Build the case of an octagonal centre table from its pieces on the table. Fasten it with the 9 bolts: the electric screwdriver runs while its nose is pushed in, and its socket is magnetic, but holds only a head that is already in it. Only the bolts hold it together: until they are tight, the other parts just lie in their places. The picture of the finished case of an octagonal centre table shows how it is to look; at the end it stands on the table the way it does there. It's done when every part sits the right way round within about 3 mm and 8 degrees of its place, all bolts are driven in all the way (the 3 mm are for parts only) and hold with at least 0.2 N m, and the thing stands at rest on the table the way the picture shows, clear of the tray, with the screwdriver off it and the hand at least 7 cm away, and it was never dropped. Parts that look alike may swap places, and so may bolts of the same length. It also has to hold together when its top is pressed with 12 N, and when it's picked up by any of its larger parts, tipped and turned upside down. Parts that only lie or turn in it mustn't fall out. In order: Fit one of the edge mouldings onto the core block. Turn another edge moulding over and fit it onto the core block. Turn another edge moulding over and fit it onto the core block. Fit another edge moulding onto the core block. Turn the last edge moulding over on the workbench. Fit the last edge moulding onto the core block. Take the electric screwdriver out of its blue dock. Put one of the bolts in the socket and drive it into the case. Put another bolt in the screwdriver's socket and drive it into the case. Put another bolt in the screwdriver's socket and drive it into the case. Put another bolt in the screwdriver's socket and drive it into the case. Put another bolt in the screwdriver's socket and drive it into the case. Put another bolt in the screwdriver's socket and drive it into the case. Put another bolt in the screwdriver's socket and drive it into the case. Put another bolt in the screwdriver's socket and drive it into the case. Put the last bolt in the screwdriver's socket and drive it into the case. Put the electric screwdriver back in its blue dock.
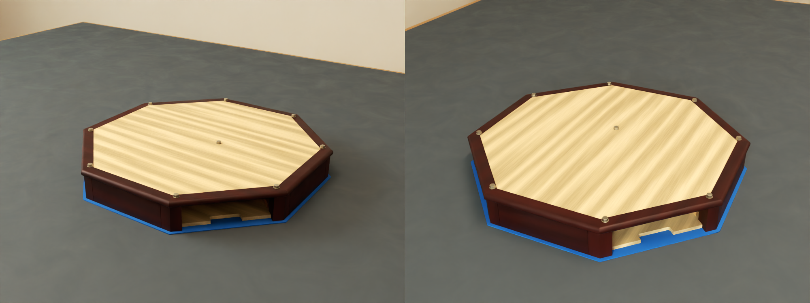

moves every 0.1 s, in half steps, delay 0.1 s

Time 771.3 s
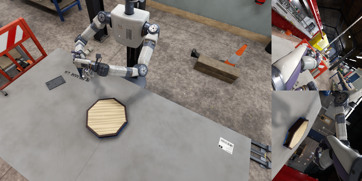C557 R413717409486519403599499485000t518539606i519551608m507545563r490543556l478541551e374727532 L404663423446495584582515554000t536435602i520465572m505467572r491472568l479472567e515711429

hold
hold
Lt498492495
hold
Lm500489483
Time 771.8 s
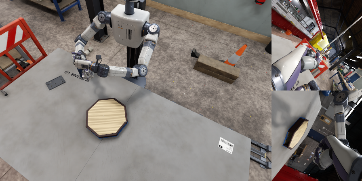C557 R413717409486519403599499485000t518539606i519551608m507545563r490543556l478541551e374727532 L404664423445495584582516555000t537435602i520465572m505467572r491472568l479472567e516712430

hold
hold
hold
hold
Lr499487488
hold
hold
Lr499487487
hold
hold
Lr499488486
hold
Lr498488485
Lm500489484
hold
hold
Lr499488485
hold
hold
Lt497492495
Lr499488484
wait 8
Lr498487486
hold
hold
hold
hold
hold
Lr498487487
hold
Li501492482
hold
hold
Lt497492495
hold
Li502492482
hold
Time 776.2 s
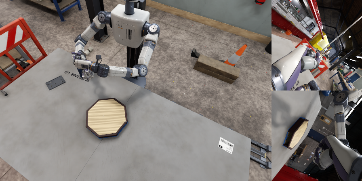C557 R413717409486519403599499485000t518539606i519551608m507545563r490543556l478541551e374727532 L404664423445495584582516555000t536435602i519465572m505467572r491472568l479472567e516712430

hold
Lr499487487
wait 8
Li503492482
Rt500505497
R501498498
R502490494500506500500
R502484489500510500500
R503486492500512500500
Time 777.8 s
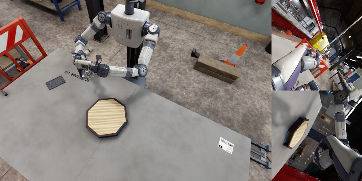C557 R413716408483519403599499483000t517539606i519551608m507545563r490543556l478541551e374727532 L404664423445495584582515555000t536435602i520465572m505467572r491472568l479472567e516712430

R502490497500512500500 Lm500489483
Lr498487487
R500496500
hold
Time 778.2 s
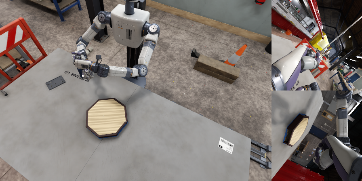C557 R413714407477519405597499477000t517539606i519551608m507545563r490543556l478541551e377730530 L404664423445495584582515555000t536435602i520465572m506467572r491472568l479472567e516712430

R501498498
R502498501
Li502492482
R501500506
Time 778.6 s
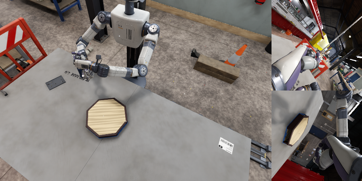C557 R414714407477519404597499477000t517539606i519551608m507545563r490543556l478541551e377730530 L404664423445495584582515555000t536435602i520465572m506467572r491472568l479472567e516712429

R499500504 L501498503500500500500
R498500503
R497500501 L500500500
R497500498500496500500
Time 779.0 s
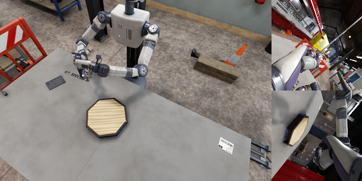C557 R413714408477519404597499477000t517539606i519551608m507545563r490543556l478541551e377730530 L404664424445495584582515555000t536435602i520465572m506467572r491472568l479472567e516712430

R498498496500492500500
R502496497500490500500
R504496498500490500500
R504496501500492500500 Lr498487488
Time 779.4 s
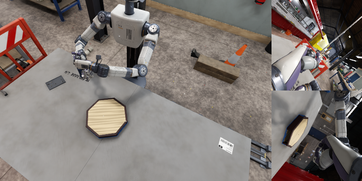C557 R413714407482519404598499482000t517539606i519551608m507545563r490543556l478541551e375727530 L404665423445495584582516555000t536435602i520465572m506467572r491472568l479472567e515712430

R505498503
R503500507500504500500
R501498506500510500500e504504508 Ll498487480
R498498503500516500500 Lr499488486
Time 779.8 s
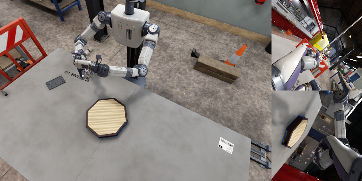C557 R414713408483519403598500482000t518539606i519551608m507545563r490543556l478541551e374726530 L403665424445495584582515555000t536435602i520465572m506467572r491471569l479472567e516712429

R497498501500518500500 Lt498492495
R498500496500518500500
R499498494500516500500
R501498496 Lr499488485
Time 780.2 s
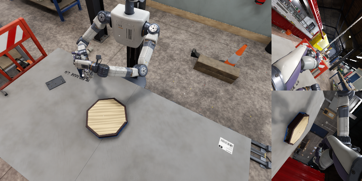C557 R413713407472519406596499471000t518539606i519551608m507545563r490543556l478541551e378730530 L403665423445495584582515555000t537435602i520465572m506467572r491471569l479472567e516712430

R503498499500498500500
R503498502499488502500
R501498503500484500500 Ll499487479
R499500502
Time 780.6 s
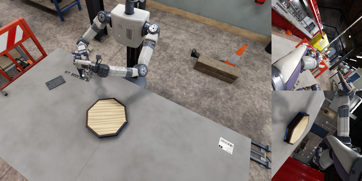C557 R414713407474519405596500473000t518539606i519551608m507545563r490543556l478541551e378731530 L404665423446495584582515555000t537435602i520465572m506467572r491471569l479472567e516712430

R497504501500496500500
Lr498488484
hold
hold
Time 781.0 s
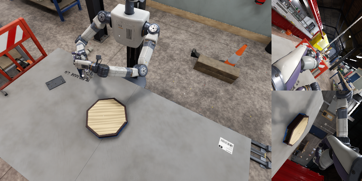C557 R413714407477519404597500476000t518539606i519551608m507545563r490543556l478541551e375727530 L404665423445495584582515555000t537435602i520465572m506467572r491471569l479472567e516712430

Lr499488484
Lm500489484
Lt497493496
hold
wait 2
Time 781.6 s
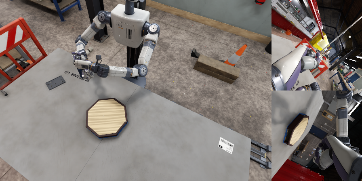C557 R413714407477519405597500477000t517539606i519551608m507545563r490543556l478541551e375727530 L404665423446495584582515555000t537435602i520465572m506467572r491472567l479472567e516712430

Lr498487486
hold
hold
hold
hold
hold
Ll498488479
Lr499487487
hold
hold
hold
hold
Ll499487479
Lr498487487
hold
hold
hold
hold
Lm499489483
hold
hold
hold
hold
hold
hold
hold
Rt501504498 Lm500489484
hold
hold
hold
hold
hold
hold
hold
hold
Lm500489483r499487487
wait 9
Li501492482m501489484r498487487
hold
hold
Ll498488478
Lt497493496
Li502492482m500489483
hold
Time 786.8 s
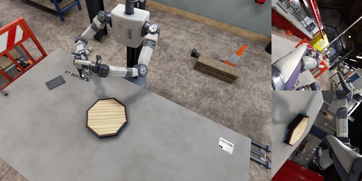C557 R413714407477519405597500477000t517539606i519551608m507545563r490543556l478541551e375727530 L404665423446495584582515555000t536435602i519465572m506467572r491472568l479472567e516712430

Ll499487478
hold
hold
hold
hold
hold
Lm499489484
hold
hold
hold
hold
Lr499487487
Li503492482
hold
Lm500489483
Lt498493496
hold
hold
hold
hold
hold
Lt497493495
Li502492482r498487487
Lm500489484l499487479
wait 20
Lm501489483
hold
hold
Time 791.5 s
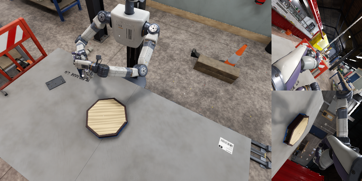C557 R413714407477519405597500477000t517539606i519551608m507545563r490543556l478541551e375727530 L404665423446495584582515555000t537434601i520465572m506467572r491472568l479472567e516712430

hold
Rt500503499i500498499
Rt500501500i500499500 Lm500489483r499487487
Rt500498500i500502500
Rt500496500i499504500
Rt500492500i499510500m500500502r500499501l500499501 Li501492482
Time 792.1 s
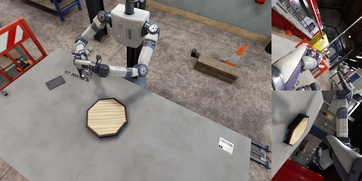C557 R413714407477519405597500477000t517538606i519552608m507545563r490543556l478541551e375727531 L404665423446495584582516555000t537434601i520465572m506467572r492471568l479472567e516712430

Rt500495500m500499506r500499502l501498503
Rm500498507r500498506l500498505
Rm499499507r500499504 Lm499489484
R503498507m499500505r500499507l500500502
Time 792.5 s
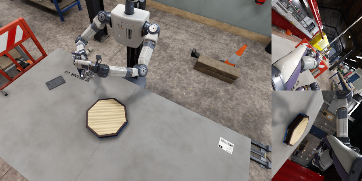C557 R413714407477519405597500477005t517532606i518561608m507543569r490541560l478539555e375727530 L404665423446495584582515555000t536434601i519465572m506467572r492471568l479472567e516712430

R508496524m500501504r500499505l501500502 Li502492482l498488479
R504490541m500500502r500499503
R486478551r500500501l500500502 Lt497493496
R461466544m500500501r500500501l500500502 L507500500
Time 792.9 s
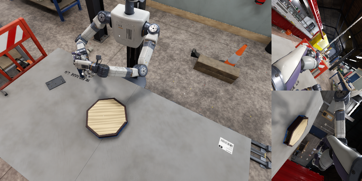C557 R414712412477519405597500477006t517532606i518562608m506543574r490540565l479539557e375727534 L404665423445495584582515555000t536434601i519465572m505467572r492471568l479472567e516712430

R432458527 L522506493498498499500
R410452510 L543516482498496499500r498487487e543514492
R401448505l500500501 L566524469498494499500l499487479
R399446505 L582532463498494499500m500489483
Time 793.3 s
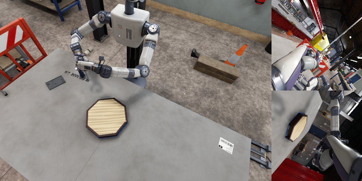C557 R400704417477519405597500477006t517532606i518562608m506543574r490540566l479539559e366717542 L409667421444495583581515556000t536434601i519465572m505467572r491471568l479472567e519713429

R399446505 L593534460500492500500
R397448507 L593538463498492499500
R396448509 L596540460498492499500t498493496
R397448507 L594538459498494499500e577522514
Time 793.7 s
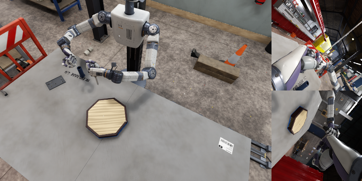C557 R380694419477519404597500477006t517532606i518562608m506543574r490540566l479539560e361709545 L427674413439495579578515561000t536434601i519465572m505467572r491471568l479472567e535720430

R401450505 L597538458500494500500
R414454503 L595536457500494500500
R434464502 L592538458498492499500
R456476502 L588542460498492499500
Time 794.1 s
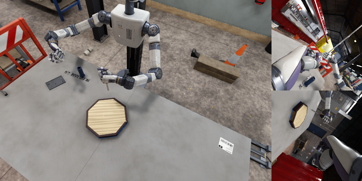C557 R361684420478519404597500477006t517532606i518562608m506543574r490540566l479539560e360706543 L445682404435495576575515565000t536435602i519465572m505467572r491471568l479472567e549725434

R477488502 L583552464498492499500e555516526
L573560469500494500500
L560564477500494500500
L545560486i503492482
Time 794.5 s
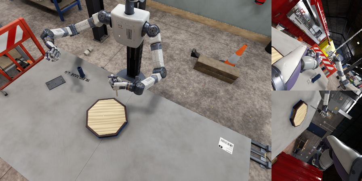C557 R357682420477519404597500477006t517532606i518562608m506543574r490540566l479539560e360704541 L461692397431495572571515569000t536435602i519465572m505467572r491471568l479472567e560728439

L525548495498498499500m501489484
R500500500 L511534498
L503518499
hold
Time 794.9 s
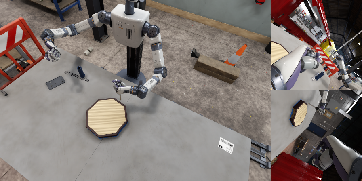C557 R357682420477519405597500477006t517532606i518562608m506543574r490540566l479539560e360704541 L466702396429495571569515570000t537435602i520465572m506467572r491471568l479472567e562732443

Lm500489484
hold
Ll499487479
hold
hold
Li502492482
Lm499489484
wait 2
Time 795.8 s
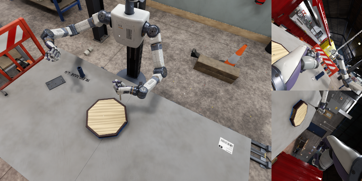C557 R357682420477519405597500477006t517532606i518562608m506543574r490540566l479539560e360704541 L466702396430495571570515570000t537435602i520465572m505467572r491471568l479472567e562732444

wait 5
Lr499487488
hold
Lm500489484
hold
hold
Lr498488486
hold
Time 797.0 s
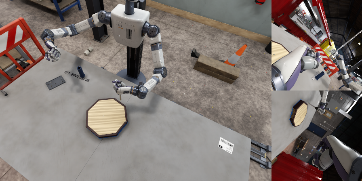C557 R357682420477519405597500477006t517532606i518562608m506543574r490540566l479539560e360704541 L466702396430495571570515570000t537435602i520465572m505467572r491471569l479472567e562732444

hold
hold
Lr499488485l498488479
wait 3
Li501492483l499487479
hold
Lt497493496
Lr499488484
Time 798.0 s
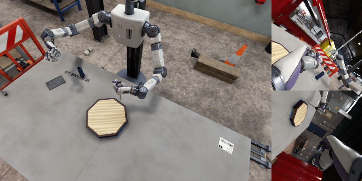C557 R357682420477519405597500477006t517532606i518562608m506543574r490540566l479539560e360704541 L466702396430495571570515570000t536435602i519465572m505467572r491471569l479472567e562732444

hold
hold
hold
Li502492482r498488486
hold
hold
Lm501489484
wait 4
Lm500489484r498487487
hold
hold
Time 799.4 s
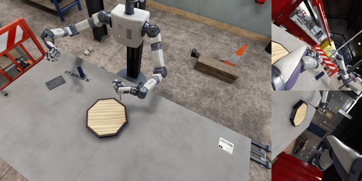C557 R357682420477519405597500477006t517532606i518562608m506543574r490540566l479539560e360704541 L466702396430495571570515570000t536435602i519465572m506467572r491472567l479472567e562732444

Li503492483
Lr499487487
hold
hold
Lm499489484
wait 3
L500510500
L500526500i502492482r498487487
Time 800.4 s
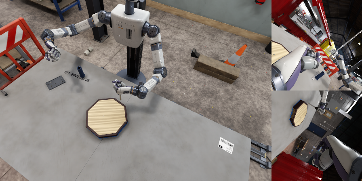C557 R357682420477519405597500477006t517532606i518562608m506543574r490540566l479539560e360704541 L466702396430495571570515570000t536435602i520465572m505467572r492471568l479472567e562732444

L500536500e500508507
L500532500
L498520499
L495506497m500489483
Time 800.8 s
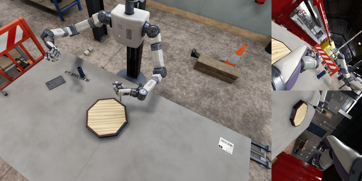C557 R357682420477519405597500477006t517532606i518562608m506543574r490540566l479539560e360705541 L466708395430495571570515570000t536435602i520465572m505467572r491471568l479472567e562734445

L493500496
L494498494
L498498499
L502496504
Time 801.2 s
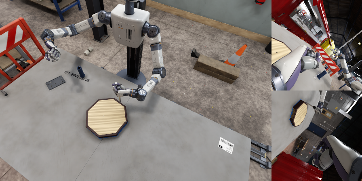C557 R357682420477519405597500477006t517532606i518562608m506543574r490540566l479539560e360705541 L465709394430495571570515570000t536435602i520465572m505467572r491471568l479472567e560734444

L504480508
L503460507
L488452507
L470460509
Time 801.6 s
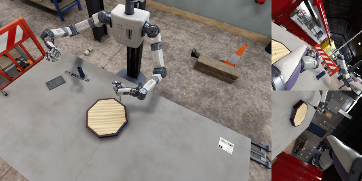C557 R357682420477519405597500477006t517532606i518562608m506543574r490540566l479539560e360705541 L465704396430495571570515570000t536435602i520465572m505467572r491471568l479472567e562733444

L450476515
L440490518
L446502517m501489484e474502495
L458508513
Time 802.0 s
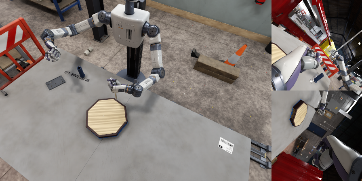C557 R357682420477519405597500477006t517532606i518562608m506543574r490540566l479539560e360705541 L455700398430495571570515570000t536435602i520465572m505467572r491471568l479472567e557732442

L476508508
hold
Lm500489484
hold
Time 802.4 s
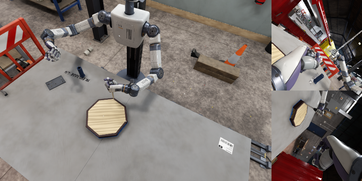C557 R357682420477519405597500477006t517532606i518562608m506543574r490540566l479539560e360705541 L451702400430495571570515570000t536435602i520465572m506467572r491471568l479472567e554733442

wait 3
Lr498487488
hold
Lm499489484
hold
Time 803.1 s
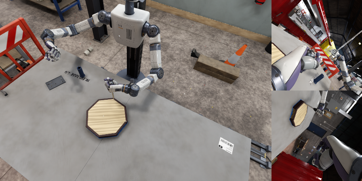C557 R357682420477519405597500477006t517532606i518562608m506543574r490540566l479539560e360705541 L451702400430495571570515570000t536435602i520465572m506467572r491471568l479472567e554733442

hold
Lr499487487
Lt497494496
hold
Lm500489484
hold
Lr499488485
Lt498494497
hold
hold
Lr498488485
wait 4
Lt497493496r499488484
hold
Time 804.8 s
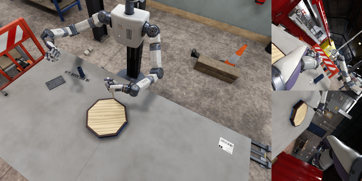C557 R357682420477519405597500477006t517532606i518562608m506543574r490540566l479539560e360705541 L451702400430495571570515570000t537435602i520465572m505467572r491471568l479472567e554733442

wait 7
Lr498487486
hold
hold
Lm501489484
L502500501r498487487
L502502501
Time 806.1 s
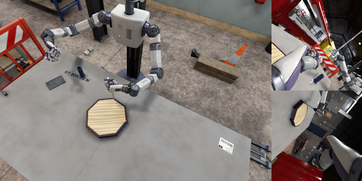C557 R357682420477519405597500477006t517532606i518562608m506543574r490540566l479539560e360705541 L451702400430495571570515570000t537435602i520465572m506467572r491472567l479472567e554733442

L502504501
Lm500489484
L501504503
L499504502
